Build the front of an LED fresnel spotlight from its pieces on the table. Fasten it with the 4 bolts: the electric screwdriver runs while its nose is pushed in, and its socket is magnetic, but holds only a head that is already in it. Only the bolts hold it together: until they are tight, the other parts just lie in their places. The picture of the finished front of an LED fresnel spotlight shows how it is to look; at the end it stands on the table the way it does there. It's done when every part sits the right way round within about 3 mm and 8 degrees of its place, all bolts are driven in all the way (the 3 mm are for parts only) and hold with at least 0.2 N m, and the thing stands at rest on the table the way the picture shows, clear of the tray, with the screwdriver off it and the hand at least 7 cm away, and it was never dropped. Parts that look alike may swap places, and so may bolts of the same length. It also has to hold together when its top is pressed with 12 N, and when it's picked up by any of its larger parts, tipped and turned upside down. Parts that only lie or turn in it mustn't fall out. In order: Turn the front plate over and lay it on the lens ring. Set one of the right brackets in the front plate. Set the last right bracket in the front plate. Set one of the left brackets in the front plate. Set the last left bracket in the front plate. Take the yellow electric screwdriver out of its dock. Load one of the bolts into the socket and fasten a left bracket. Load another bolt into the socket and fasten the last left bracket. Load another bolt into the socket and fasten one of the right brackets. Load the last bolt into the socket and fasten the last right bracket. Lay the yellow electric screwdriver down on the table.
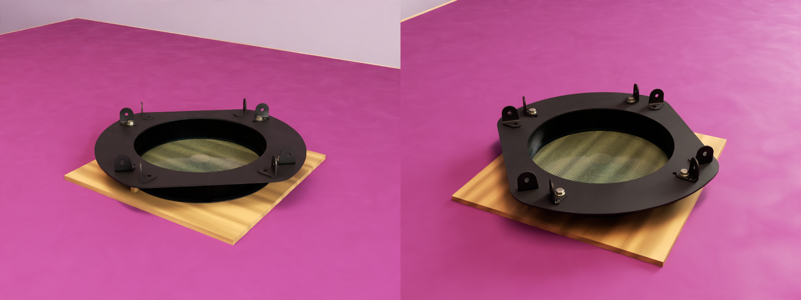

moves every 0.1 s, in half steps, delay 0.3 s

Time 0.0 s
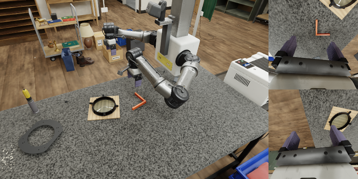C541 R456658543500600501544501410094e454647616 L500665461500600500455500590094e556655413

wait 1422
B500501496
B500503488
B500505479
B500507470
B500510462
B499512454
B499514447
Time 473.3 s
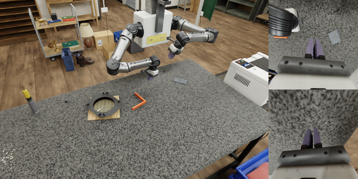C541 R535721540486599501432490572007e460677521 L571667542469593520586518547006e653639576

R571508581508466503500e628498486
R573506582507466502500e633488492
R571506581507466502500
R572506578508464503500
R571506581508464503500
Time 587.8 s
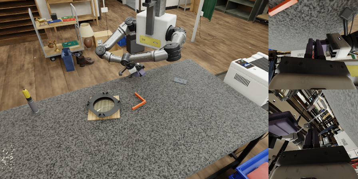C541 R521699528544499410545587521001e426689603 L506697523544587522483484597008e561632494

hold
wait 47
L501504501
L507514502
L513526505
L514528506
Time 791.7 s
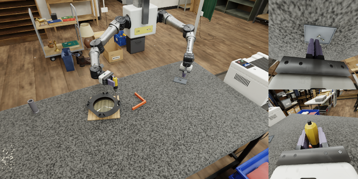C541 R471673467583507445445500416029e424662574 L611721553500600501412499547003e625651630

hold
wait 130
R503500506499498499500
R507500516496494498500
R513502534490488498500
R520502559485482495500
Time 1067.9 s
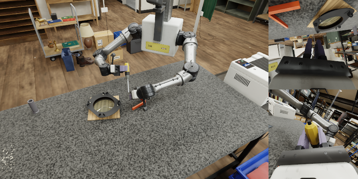C541 R491663494593477473464441427029e425689584 L498696457448571548416470455017e591658476

R442514431527520496500 L537486481500500500540
R441514429528520495500 L517494492500500500540e511490497
R442512431528520495500 L503498497500500500537
R442514431528520495500
R442518431528520495500e494470470
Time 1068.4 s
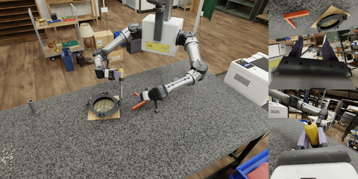C541 R479666479588482456453458423029e425686581 L513691448448571548416470454062e602655474

R442514431528522495500
R442514431530522497500
R444512432530520497500 L500496500
R444514435527520496500
R448514442524520496500
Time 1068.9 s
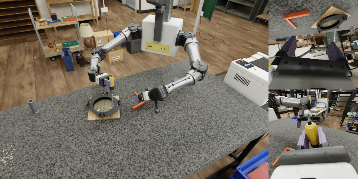C541 R465671461578492438438480424029e425678573 L513691448448571548416470454094e603655474

R456518454523516498500
R471526470514510498500
R488532484507504499500
R499536496
R503530500
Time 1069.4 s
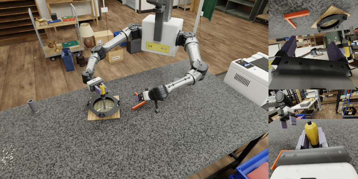C541 R452675447568505427426498432029e427670564 L513691448448571548416470454094e603654474

R503518500
hold
R499498499
hold
hold
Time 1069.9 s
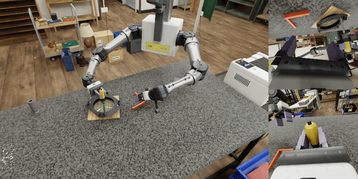C541 R451682445567506426426500433029e430673562 L513691448448571548416470454094e603654474

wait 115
R499500499
R497502497
R496504496
R496504496
R497502497
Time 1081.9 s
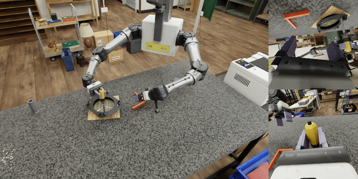C541 R451682445567506426426500433029e430673561 L513691448448571548416470454094e603654474

hold
hold
hold
hold
hold
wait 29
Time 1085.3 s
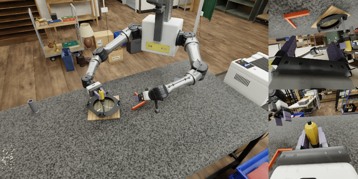C541 R450683445567506426426500433029e431673561 L513691448448571548416470454094e603654474

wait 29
R499498499
hold
hold
hold
hold
hold
hold
R500500500
R500502500
R500504500
hold
R500502500
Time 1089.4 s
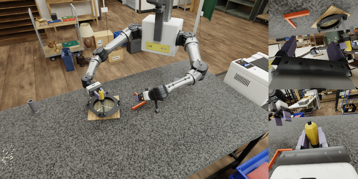C541 R450683445567506426426500433029e431673560 L513691448448571548416470454094e603654474

R500504500
hold
hold
hold
hold
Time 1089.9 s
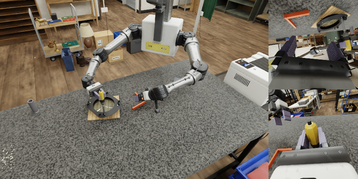C541 R450684445567506426426500433029e431674560 L513691448448571548416470454094e603654474

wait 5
R499502499
R499504499
R500506500
R500504500
R499504499
R499506499
R500508500
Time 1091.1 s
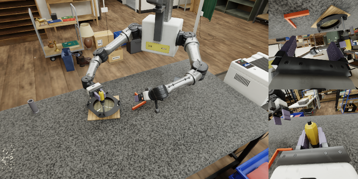C541 R450685445567506426426500433029e432675560 L513691448448571548416470454094e603654474

R500510500
hold
R501508499
R501508499
hold
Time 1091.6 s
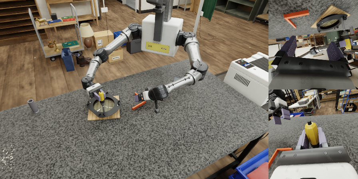C541 R450686445567506426426500433029e432675560 L513690448448571548416470454094e603654474

R500510500
hold
hold
hold
hold
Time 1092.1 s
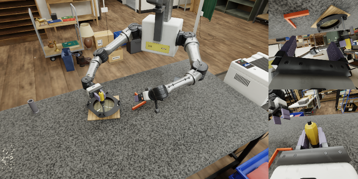C541 R450686444567506426426500433029e432675560 L513691448448571548416470454094e603654474

R501510501
hold
hold
hold
hold
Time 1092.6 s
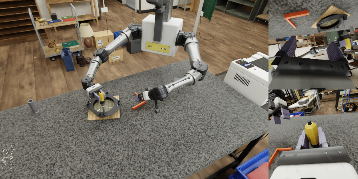C541 R450687444567506426426500433029e432675560 L513691448448571548416470454094e603654474

R500510500
hold
R501510501
hold
hold
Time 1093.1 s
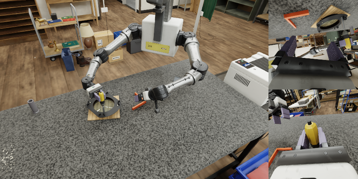C541 R450687445567506426426500433029e432675560 L513690448448571548416470454094e603654474

R501510499
hold
hold
hold
R503510500
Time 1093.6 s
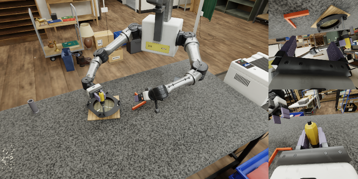C541 R450687445567506426426500433029e432676560 L513690448448571548416470454094e603654474

hold
hold
hold
hold
hold
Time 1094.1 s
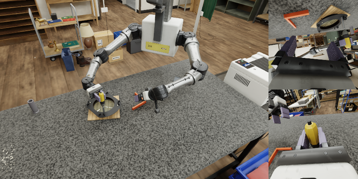C541 R450688444567506426426500433029e432676560 L513690448448571548416470454094e603654474

hold
hold
hold
hold
hold
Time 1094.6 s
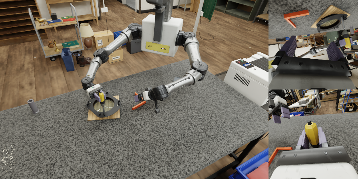C541 R450688444567506426426500433029e432676560 L513690448448571548416470454094e603654474

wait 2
R500502500
R500496500
R500490500
R501486499
R501474501
R501460501
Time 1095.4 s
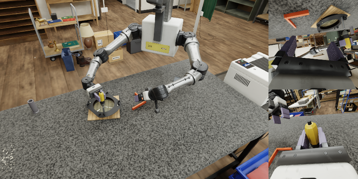C541 R450687444567506426426500433029e432675560 L513691448448571548416470454094e603654474

R500454503
R503446503
R503452503
R501466501
R500482500
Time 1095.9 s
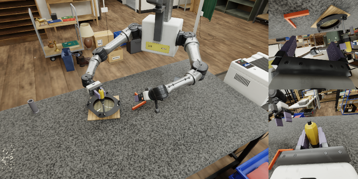C541 R451680445567506426426500433029e430672561 L513690448448571548416470454094e603654474

R500492500
hold
hold
hold
hold
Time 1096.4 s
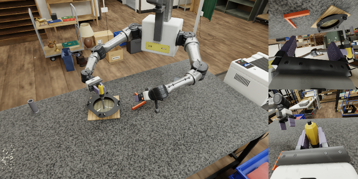C541 R451673445567506426426500433029e428669562 L513691448448571548416470454094e603654474

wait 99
R498498507501500501500
R498500518506500506500
R499502540511498514500e465468539
R503506564516496520500
R499508581521494525500
R498510590525494526500
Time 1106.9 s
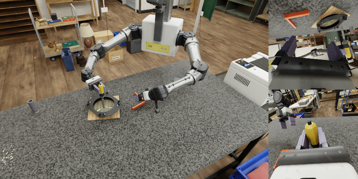C541 R451673448567510426426499433029e426668564 L513691448448571548416470454094e603654474

R498506590526494528500
R498502590526494528500
R503504588525494529500e474426560
R508510586523496527500
R516514581525496526500
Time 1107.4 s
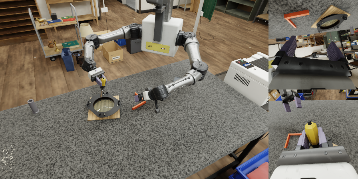C541 R451675469564539434429497429029e415654580 L513691448448571548416470454094e603654474

R524518574525494526500
R534518567522494526500
R538522560521494525500
R547526555522496523500e504460499
R554528548521496522500
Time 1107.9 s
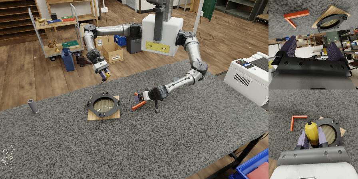C541 R455679490554565447433495426029e410638593 L513691448448571548416470454094e603654474

R564530541521496522500
R571534534519496520500
R580536529519496520500e526464437
R587538525516496520500
R591540521516496520500
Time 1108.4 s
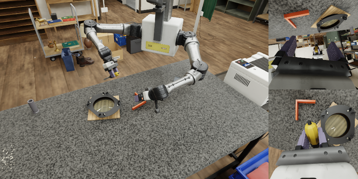C541 R468687503541583462437496423029e411629592 L513691448448571548416470454094e603654474

R596544519518496519500
R599544519518498519500e564482393
R600544518517498517500
R599542517517496517500
R597542515518496519500e595502396
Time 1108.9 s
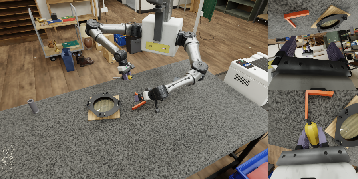C541 R491698510526594477440497420029e420622572 L513691448448571548416470454094e603654474

R596540517516496520500
R597542518515498519500
R597542518517498517500e614520417
R596542517517496517500
R580544515514496514500
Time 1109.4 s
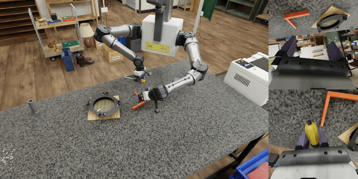C541 R517709514510599492443499418029e443622545 L513691448448571548416470454094e603654474

R558548511511498512500
R532554508
R515558505501500504500
R506560503500500503500
R503558503
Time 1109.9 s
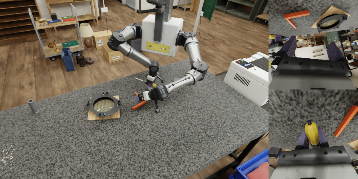C541 R537722518497600504444502417029e469630528 L513691448448571548416470454094e603654474

R500546503e511530495
R499528501
R499512499
hold
hold
